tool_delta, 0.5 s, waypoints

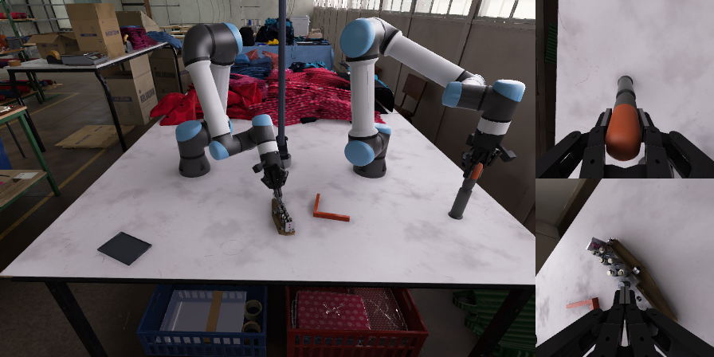R 30 604 894, 21 79 -58, -73 52 45, 0. L 695 498 848, -1 100 0, -97 -1 -23, 36. Camera 686, -1 52 85, 100 1 0

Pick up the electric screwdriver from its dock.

R483510496485519435500 L500500501500500500490
